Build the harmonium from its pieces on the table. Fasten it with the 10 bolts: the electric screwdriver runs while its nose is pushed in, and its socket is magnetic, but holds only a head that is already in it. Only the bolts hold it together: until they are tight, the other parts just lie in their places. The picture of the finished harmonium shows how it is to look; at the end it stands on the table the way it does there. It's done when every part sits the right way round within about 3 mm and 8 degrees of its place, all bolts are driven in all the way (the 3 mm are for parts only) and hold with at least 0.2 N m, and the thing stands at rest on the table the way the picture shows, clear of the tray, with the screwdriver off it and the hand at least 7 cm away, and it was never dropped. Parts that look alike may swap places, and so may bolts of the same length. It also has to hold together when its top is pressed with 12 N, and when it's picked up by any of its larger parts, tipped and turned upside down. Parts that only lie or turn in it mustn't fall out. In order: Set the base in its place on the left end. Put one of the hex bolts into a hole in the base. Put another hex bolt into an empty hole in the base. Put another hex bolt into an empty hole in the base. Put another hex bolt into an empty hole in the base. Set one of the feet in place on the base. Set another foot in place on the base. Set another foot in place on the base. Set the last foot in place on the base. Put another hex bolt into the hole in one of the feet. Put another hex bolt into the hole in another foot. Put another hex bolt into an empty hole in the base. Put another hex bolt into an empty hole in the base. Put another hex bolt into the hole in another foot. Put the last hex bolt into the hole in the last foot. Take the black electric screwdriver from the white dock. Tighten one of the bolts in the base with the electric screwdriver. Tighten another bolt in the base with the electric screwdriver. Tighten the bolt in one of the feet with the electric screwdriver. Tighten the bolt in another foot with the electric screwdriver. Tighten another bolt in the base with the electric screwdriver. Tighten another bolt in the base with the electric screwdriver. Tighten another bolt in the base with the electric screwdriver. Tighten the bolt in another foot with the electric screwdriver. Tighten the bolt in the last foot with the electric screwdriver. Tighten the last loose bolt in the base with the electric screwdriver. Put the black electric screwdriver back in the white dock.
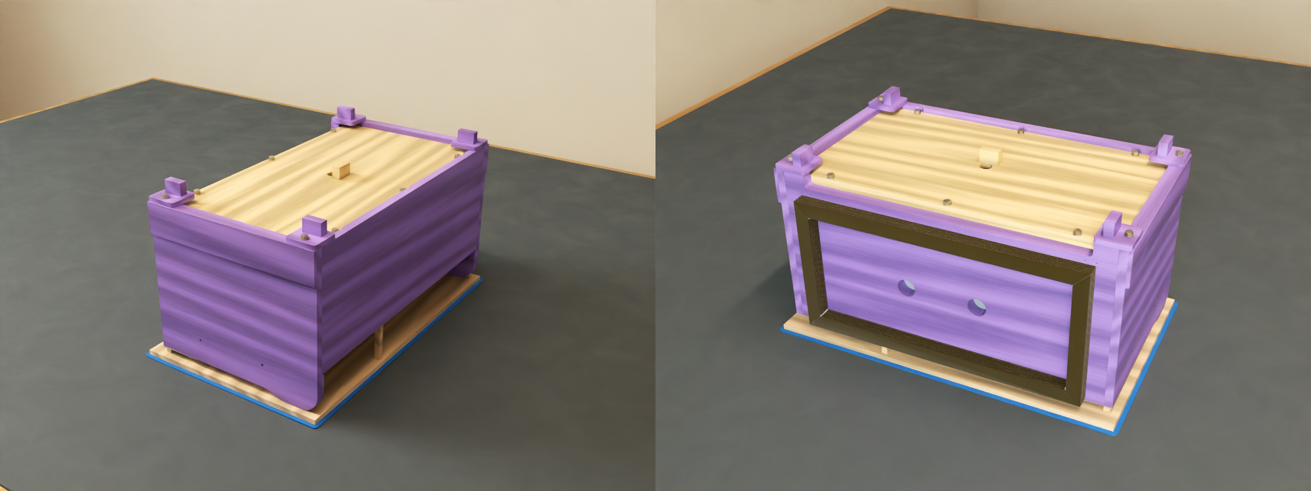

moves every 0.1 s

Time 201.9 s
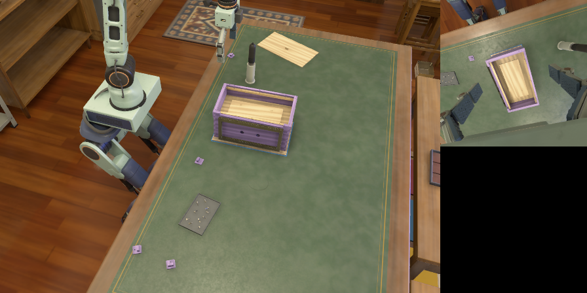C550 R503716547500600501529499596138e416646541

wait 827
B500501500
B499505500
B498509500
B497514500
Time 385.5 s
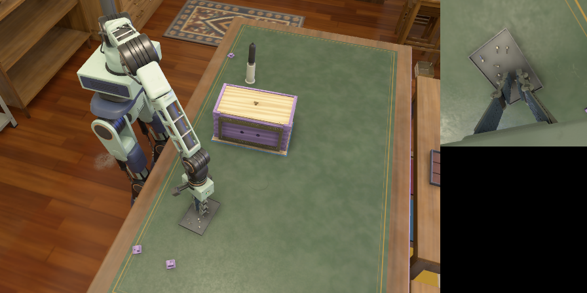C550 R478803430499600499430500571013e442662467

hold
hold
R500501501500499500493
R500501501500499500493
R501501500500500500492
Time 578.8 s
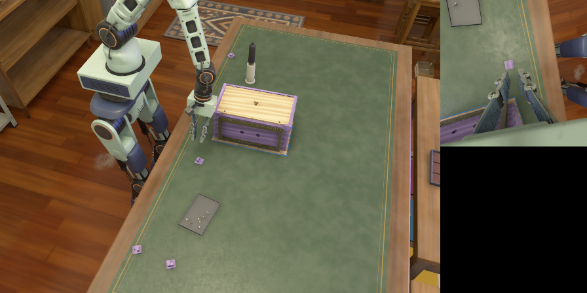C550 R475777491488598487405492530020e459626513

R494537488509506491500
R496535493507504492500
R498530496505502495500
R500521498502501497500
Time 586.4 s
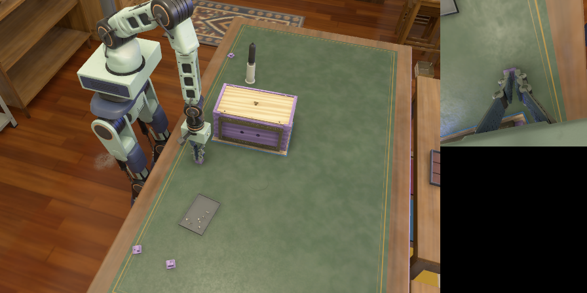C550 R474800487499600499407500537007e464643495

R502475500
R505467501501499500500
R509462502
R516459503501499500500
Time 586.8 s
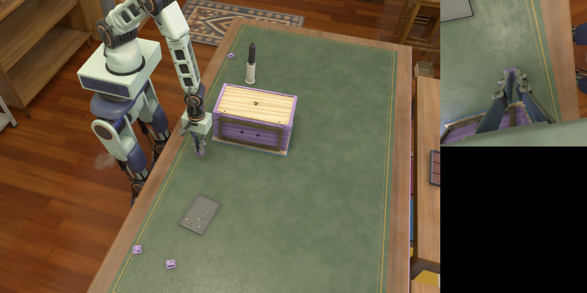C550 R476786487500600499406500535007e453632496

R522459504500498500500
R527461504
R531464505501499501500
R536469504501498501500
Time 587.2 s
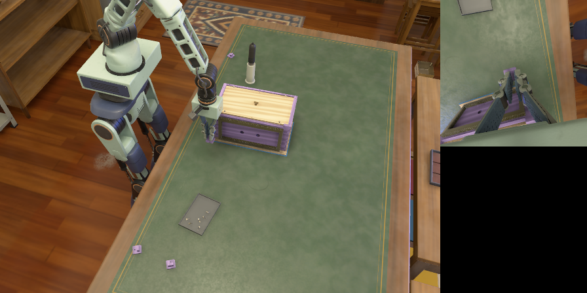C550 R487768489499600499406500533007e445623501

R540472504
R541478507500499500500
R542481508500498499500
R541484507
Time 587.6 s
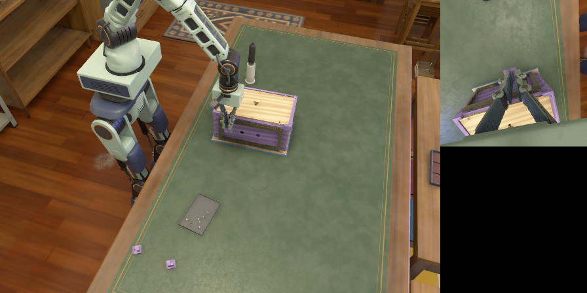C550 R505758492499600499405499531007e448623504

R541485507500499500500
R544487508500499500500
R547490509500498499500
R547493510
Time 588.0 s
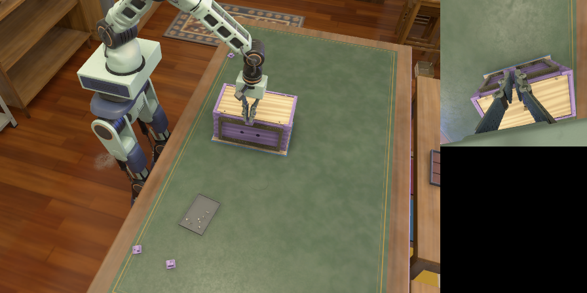C550 R525752496499600500404499529007e457629505

R547495509500499499500
R547498508500499500500
R547501507500498500500
R545503507
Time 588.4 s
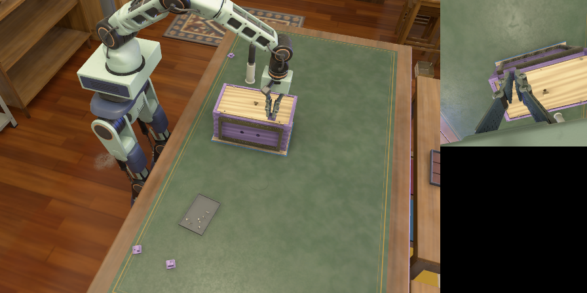C550 R546750499498600500404498526007e470640507

R539506507
R530510505499499498500
R520514502
R510515500
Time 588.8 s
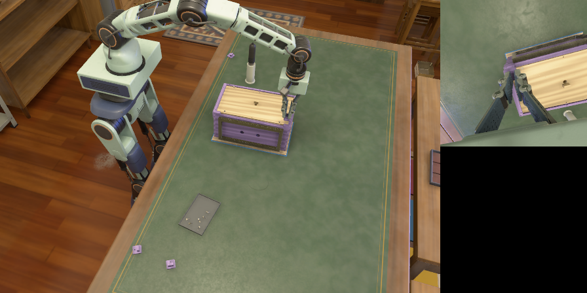C550 R559755502498600499403499525007e480652509

R503514500
R500509501
R500505501
R500502500
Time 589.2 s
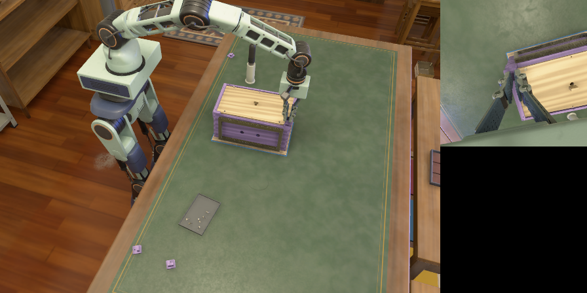C550 R560759502499600499403500525007e481654509

hold
hold
hold
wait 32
R500501500
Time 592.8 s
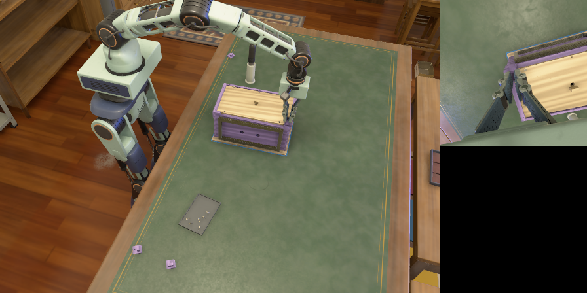C550 R560759502499600499403500525007e481654509

R499502501
R499503501
R499503501
R498504501
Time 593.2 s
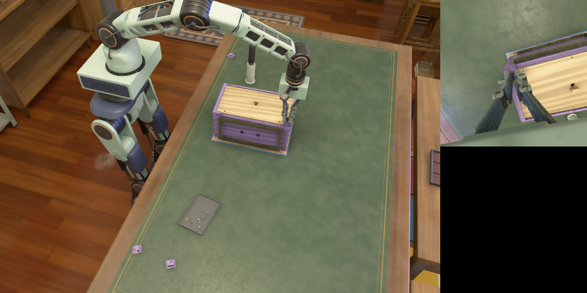C550 R559761502499600499403499525007e481654509

R499503501
R500501500
R500501500
hold
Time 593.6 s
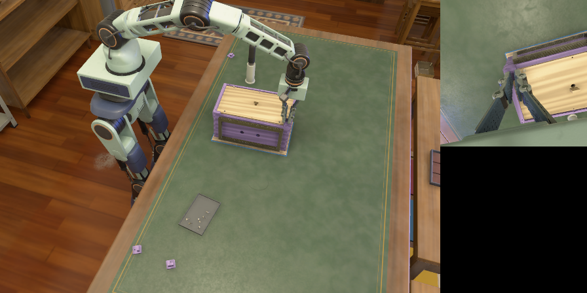C550 R559761502499600499403500525007e481654509

R500501500
hold
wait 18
R501501500500500500514
R501501500500500500510
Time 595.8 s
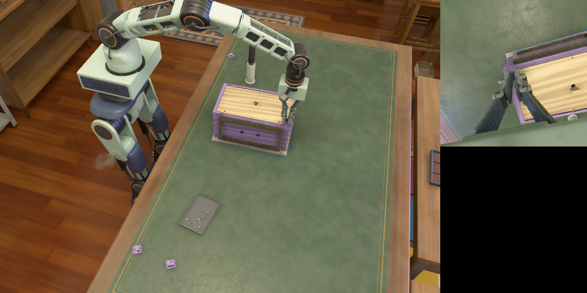C550 R559762502499600499403500525010e481655509

R500500500
hold
hold
hold
hold
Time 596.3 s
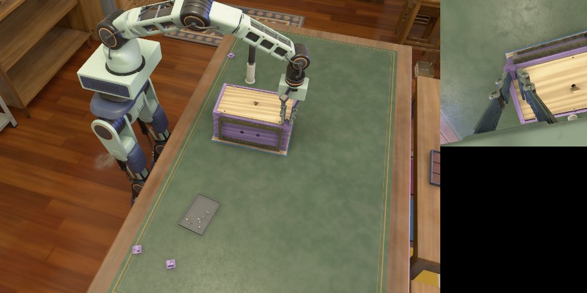C550 R559762502499600499403500525017e481655509

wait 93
R500498500
R500495500
R497491497500501500500
R493489491500502500500
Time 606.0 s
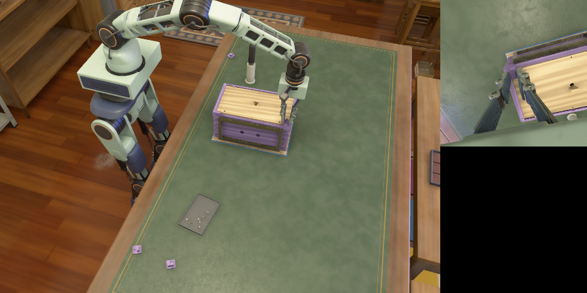C550 R559760502499600499403500526017e480653509

R486489482501504499500
R478491473501506499500
R473493466500508499500
R471495464500509499503
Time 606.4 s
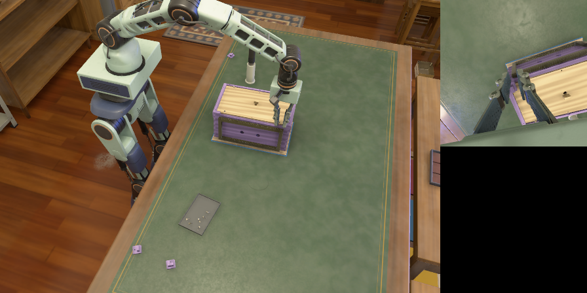C550 R550755491501600500406501534017e473646504

R469496463501509499500
R469498463501509498500
R469500462501509498500
R470501461501509499500
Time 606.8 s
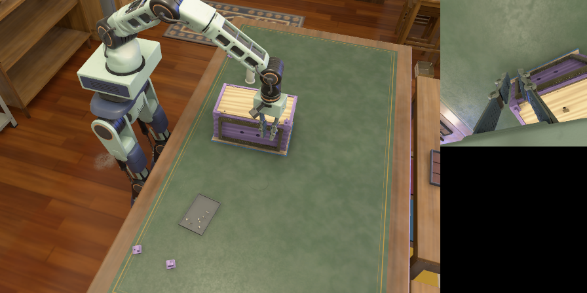C550 R536755475504600501412503547020e462640496

R470502460501509499500
R468502460501510499500
R467502460501510499500
R469502461501509499500
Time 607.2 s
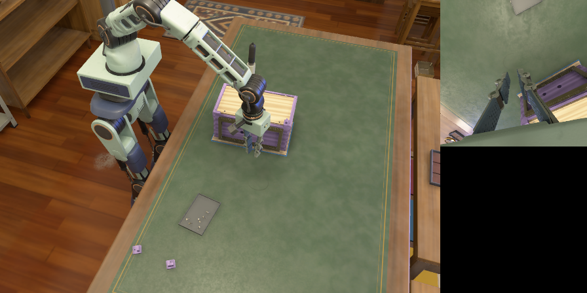C550 R524755459506600501419504558020e453638489

R470503461501509499500
R470503461501509498500
R469504461501509498500
R468506460501510499500
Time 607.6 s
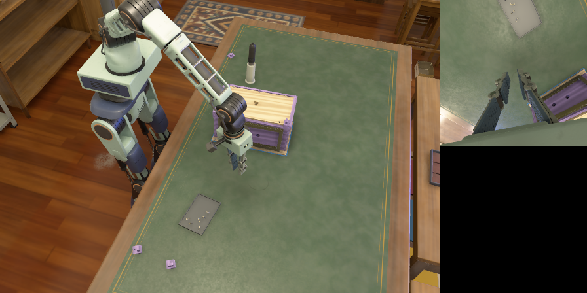C550 R511756442509600502428505569020e444639482

R469507461501509499500
R469508461501509499500
R468508462501509498500
R468508461501510498500
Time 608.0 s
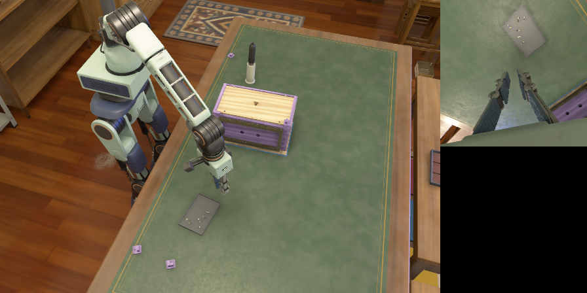C550 R495760422512599503440505580020e436644474

R468508461501510499500
R468509461501509499500
R469510463501509498500
R469512463501509498500
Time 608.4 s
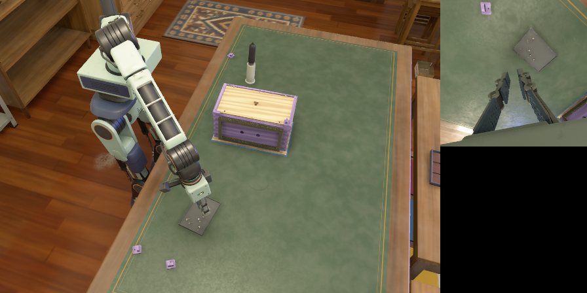C550 R481764405514599503452504588020e429652467

R470515464502509499500
R470519465502509499500
R471524466501509498500
R473528468501510498500
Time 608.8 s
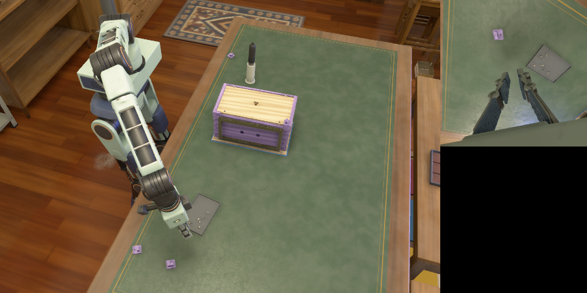C550 R468772390517598505465502594020e424667459

R478532474501509499500
R482536480501508499500
R486536485501507499500
R489532489500505499500
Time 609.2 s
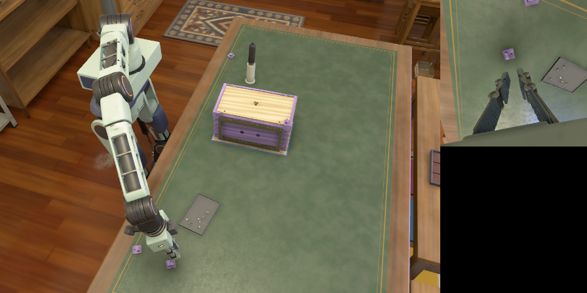C550 R459787381520598505477499597020e422687455

R493523493499503500500
R496514497
R499507499
R499503500500500500500
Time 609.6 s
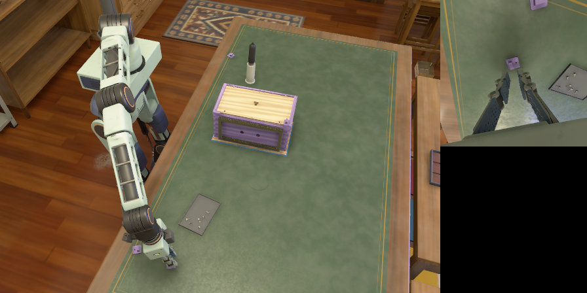C550 R457795379520598504480500598020e422694455

R500500500
hold
hold
hold
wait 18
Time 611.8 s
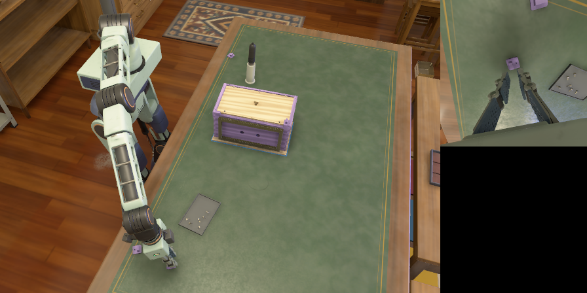C550 R457795379520598504480500598020e422695455

R499501499
R498503499
R497506499
R495509498
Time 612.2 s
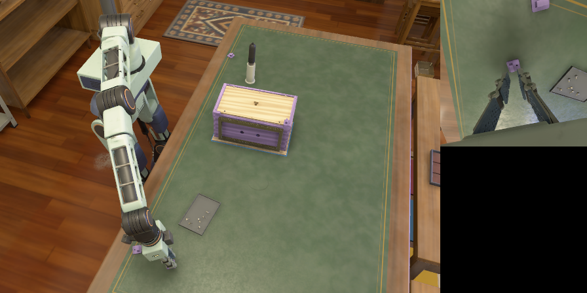C550 R456797379520598504479500598020e422697455

R496511499
R497511500
R498508500
R499505499
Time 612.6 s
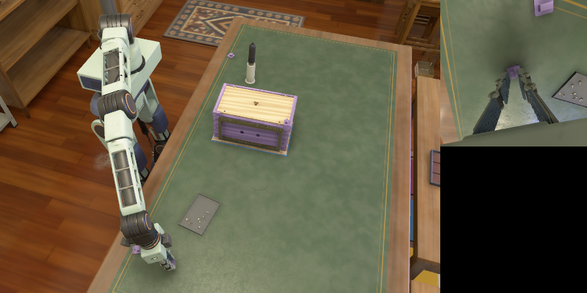C550 R454801379520598504480500598020e421701455

hold
R500501500
R500500500500500500480
hold
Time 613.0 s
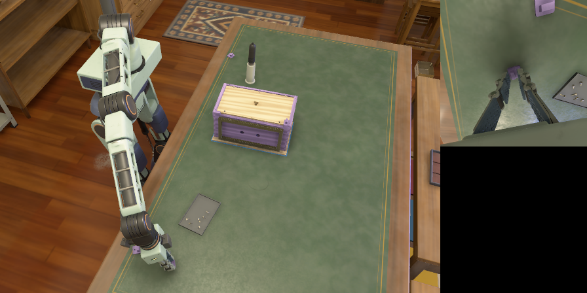C550 R454801378520598504480500598013e422702455

hold
hold
hold
hold
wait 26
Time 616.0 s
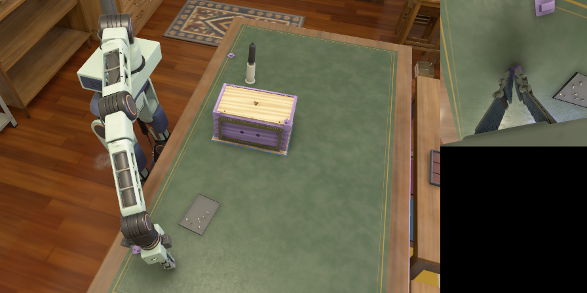C550 R455801379520598504480500598007e422702455

R500497500
R500493500
R500485502500499500500
R501478505500498500500
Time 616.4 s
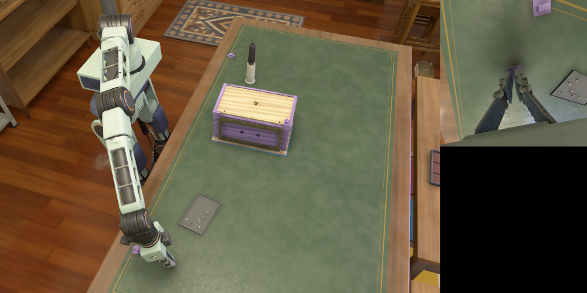C550 R455797379520598504479500598007e421698455

R502468511500496500500
R503463517500494501500
R505460523500493501500
R508462529500492501500
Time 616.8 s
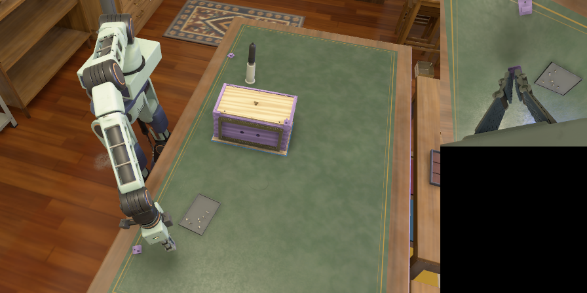C550 R456782386519598505471501596007e418674456

R510466535501491501500
R511470540501491501500
R512474542501492501500
R514476542501492500500
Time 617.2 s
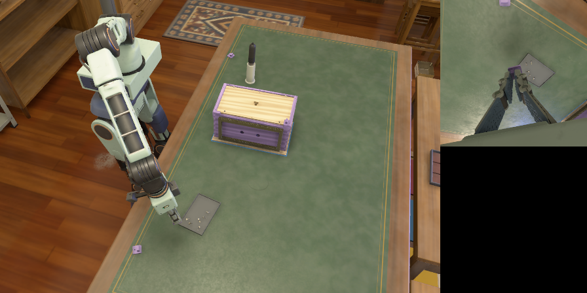C550 R461767404517598506458501591007e417652464

R514480542501491500500
R513484544501491501500
R512485547501492501500
R511486547501492500500
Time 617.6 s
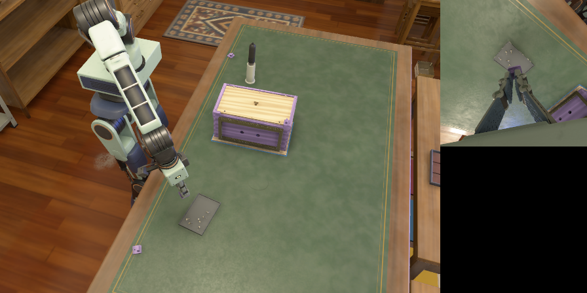C550 R466761422515599508448501586007e418638473

R511489549501491500500
R512491550501491500500
R515491549501492501500
R517491548501492501500
